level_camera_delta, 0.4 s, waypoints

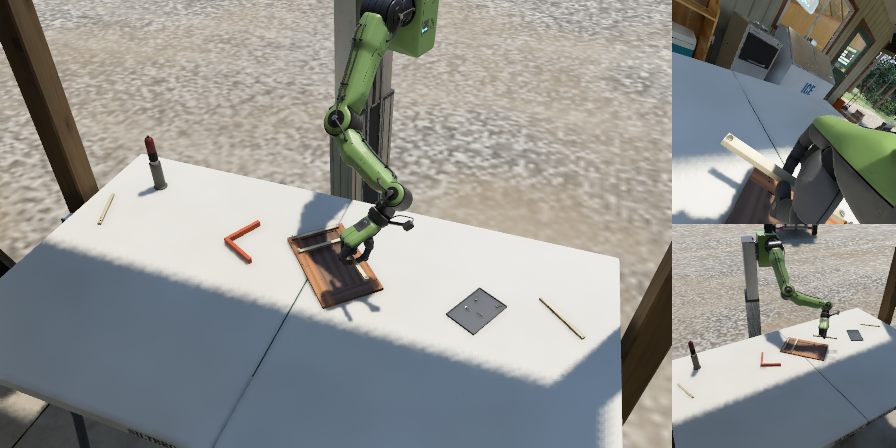R 36 1082 1099, -15 98 -11, -91 -18 -38, 1, tips 18 35 106, 19 56 108, 6 44 64, -10 42 57. Base. Camera 1197, -1 65 76, 100 1 0

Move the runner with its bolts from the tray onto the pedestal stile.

R500500500500500500499t501504498i501497498m500500500r500500500 B487500500
